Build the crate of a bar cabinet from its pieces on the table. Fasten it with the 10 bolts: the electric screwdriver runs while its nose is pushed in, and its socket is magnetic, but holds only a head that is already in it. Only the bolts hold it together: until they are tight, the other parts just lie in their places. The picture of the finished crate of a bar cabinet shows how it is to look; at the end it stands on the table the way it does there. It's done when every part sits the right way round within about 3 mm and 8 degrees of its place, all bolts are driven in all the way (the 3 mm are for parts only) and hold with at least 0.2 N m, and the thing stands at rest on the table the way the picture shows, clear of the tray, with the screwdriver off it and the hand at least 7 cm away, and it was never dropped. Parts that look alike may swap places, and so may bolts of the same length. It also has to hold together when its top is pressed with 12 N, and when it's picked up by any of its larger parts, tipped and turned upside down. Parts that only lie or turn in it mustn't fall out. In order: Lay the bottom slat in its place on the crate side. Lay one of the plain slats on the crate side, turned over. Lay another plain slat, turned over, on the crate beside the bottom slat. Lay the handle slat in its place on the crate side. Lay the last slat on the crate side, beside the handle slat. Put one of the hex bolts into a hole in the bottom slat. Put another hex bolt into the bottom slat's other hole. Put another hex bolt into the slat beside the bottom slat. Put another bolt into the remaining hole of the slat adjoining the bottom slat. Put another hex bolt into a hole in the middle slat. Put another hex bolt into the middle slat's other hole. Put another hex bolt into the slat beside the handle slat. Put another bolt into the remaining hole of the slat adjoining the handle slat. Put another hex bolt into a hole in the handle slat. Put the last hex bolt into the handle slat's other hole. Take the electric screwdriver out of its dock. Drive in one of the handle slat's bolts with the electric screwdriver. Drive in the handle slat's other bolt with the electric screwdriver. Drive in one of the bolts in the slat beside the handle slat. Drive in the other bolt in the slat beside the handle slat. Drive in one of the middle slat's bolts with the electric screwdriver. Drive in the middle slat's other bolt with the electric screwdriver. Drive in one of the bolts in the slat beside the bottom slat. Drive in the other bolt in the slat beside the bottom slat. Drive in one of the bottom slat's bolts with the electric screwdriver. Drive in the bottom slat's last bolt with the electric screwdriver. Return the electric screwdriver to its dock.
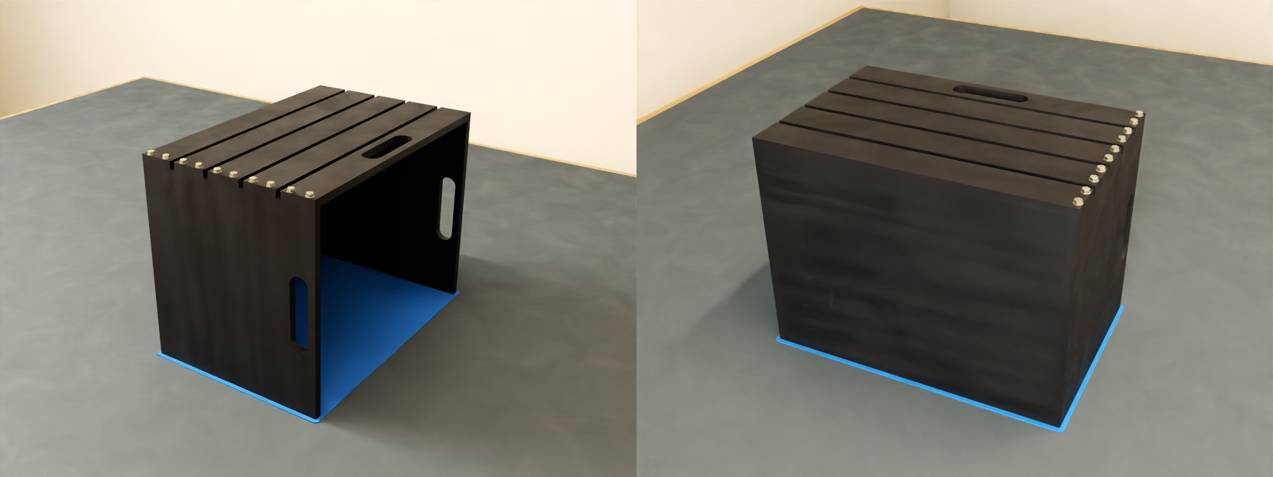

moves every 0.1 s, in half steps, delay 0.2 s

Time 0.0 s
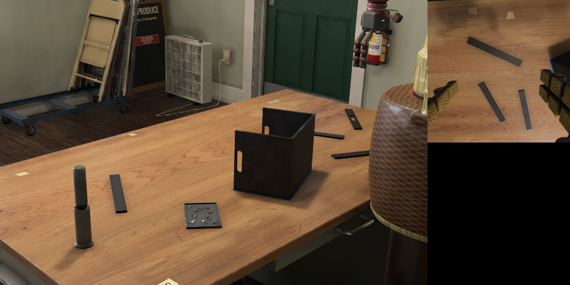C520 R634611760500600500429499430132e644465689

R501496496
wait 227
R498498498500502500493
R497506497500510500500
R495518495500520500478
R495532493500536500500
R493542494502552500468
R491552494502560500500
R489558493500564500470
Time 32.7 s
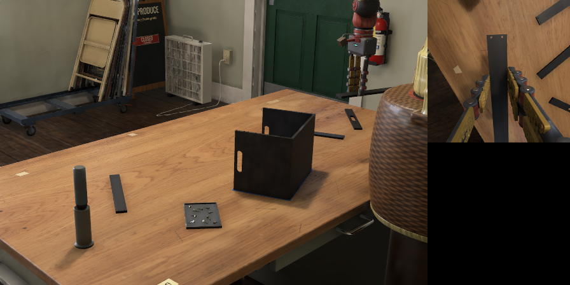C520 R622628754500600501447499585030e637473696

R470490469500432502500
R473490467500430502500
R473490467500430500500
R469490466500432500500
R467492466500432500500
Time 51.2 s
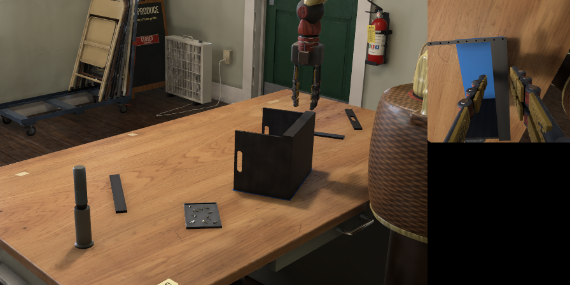C520 R572629711501600500591500458042e611469673

R488486596500548500500
R490488598500550500512
R492490599502550500500
R493492601502550500505
R496494606502550500500
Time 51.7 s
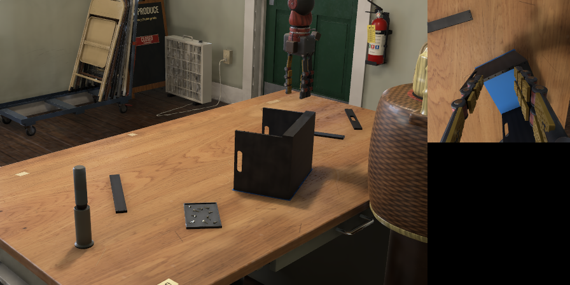C520 R568626734501600500566499425055e610473683

R498500606502550500500
R495504603502550502500
R491518594502552502500
R490544580502554500500
R490572561502554500500
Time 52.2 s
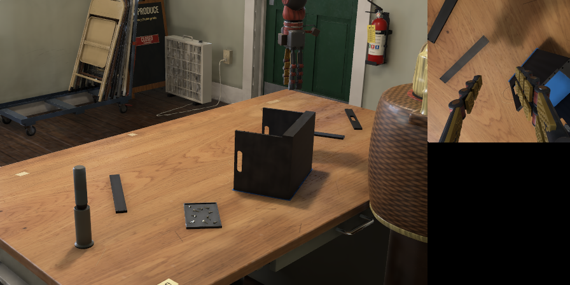C520 R566626762500600500525499403060e609482698

R495588548502552500500
R499594539502552500500
R500594535502550500500
R499592533504548501500
R498588528504546501500
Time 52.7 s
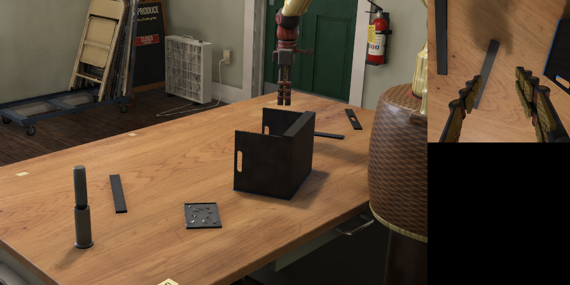C520 R565647778501600499476499403060e604502713

R496576519502540502500
R495556511502524502500
R497532505502510500500
R498512500
hold
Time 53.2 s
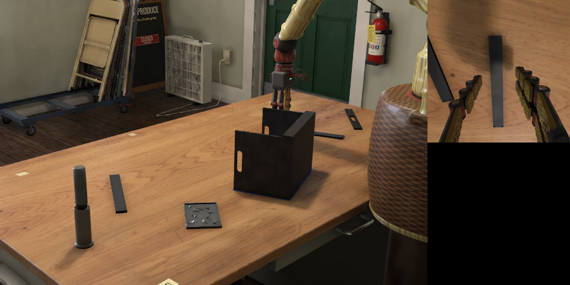C520 R564668785500600499445499416060e601521722

hold
R501496496
hold
hold
hold
hold
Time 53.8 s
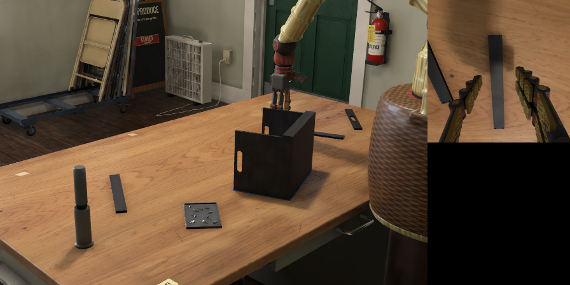C520 R564669785500600499445500416060e600523722

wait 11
R500498498
R502510498
R502526500502500502490
R506546499
R511556498500502500483
R509554498500502500500
R504542501
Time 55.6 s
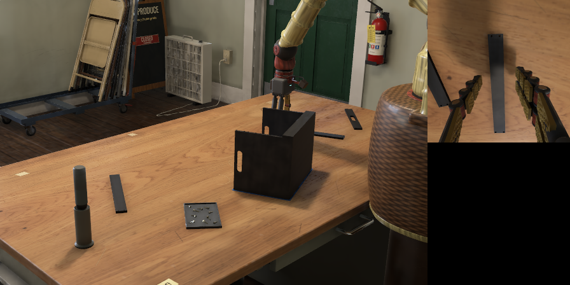C520 R564675785499600500445500416060e600527723

R502530498
R500518498
R501506496
R500498498
hold
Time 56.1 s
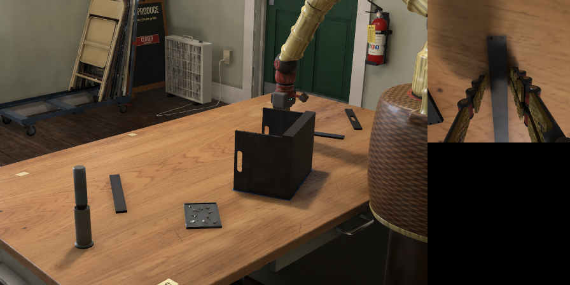C520 R565686785500600499444499417043e600537726

hold
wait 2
R500496498502500500477
hold
R501496496500500500500
hold
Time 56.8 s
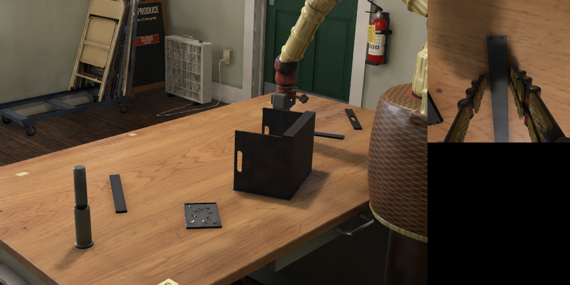C520 R565686785499600500444500417043e600536725

hold
hold
hold
hold
hold
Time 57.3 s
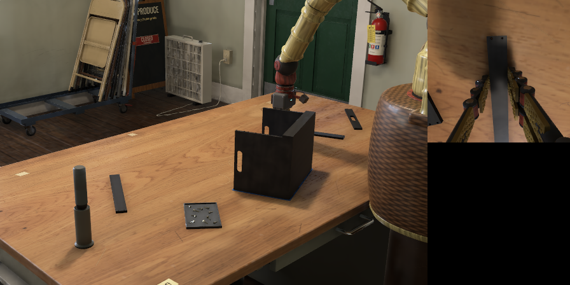C520 R565686785499600500444500417031e600537725

hold
hold
hold
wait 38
R502488498
R502472498
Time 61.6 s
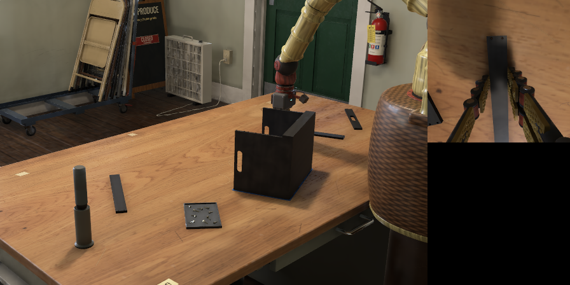C520 R565686785499600500444500417030e600537725

R504448499
R505422497
R503400497
R501390496
R499388496
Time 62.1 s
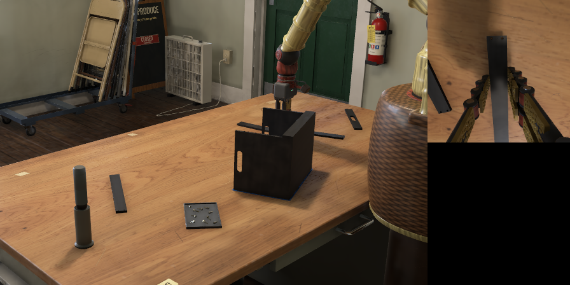C520 R566671785499600501444500417030e602523723

R496388499
R498390502
R498388500
R500390492498496500500
R501392478498488500500
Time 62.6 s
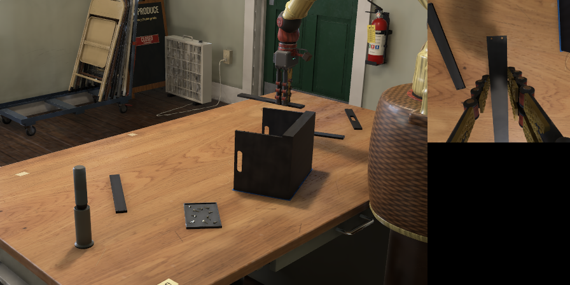C520 R566646785499600501444500417030e605507717

R503410453498476500500
R503440423500458500500
R505470399500444498500
R503484390500438498500
R500488391498436500500
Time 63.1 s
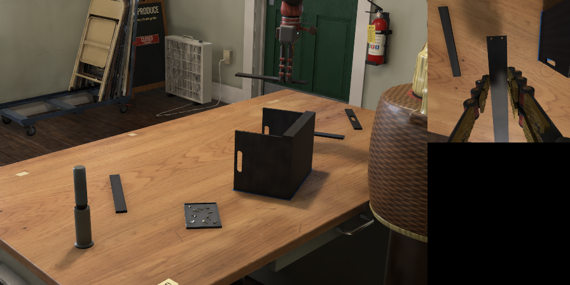C520 R566624773499600500466500406030e609488706

R505492390498436500500
R505494390498438500500
R505494390498438500500
R505494390498438500500
R505498390498438500500e494474455
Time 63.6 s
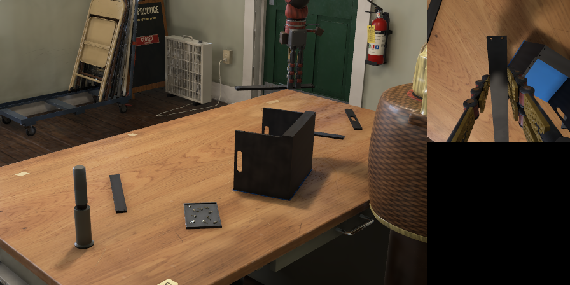C520 R567623744499600501523501403030e610476689

R503502390498436500500
R505504390498436500500
R507508389498438500500
R509512391498440500500
R510520404498446500500
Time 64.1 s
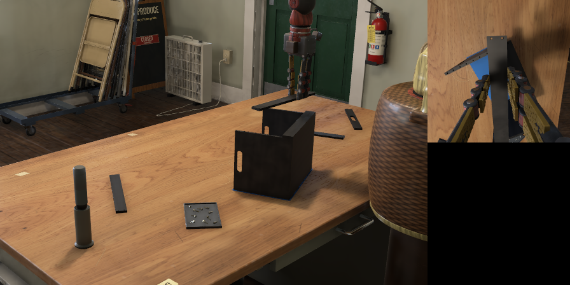C520 R567624715500600500573500432030e611468675

R507530436498464500500
R503536468498480502500
R504534491
R504524501
hold
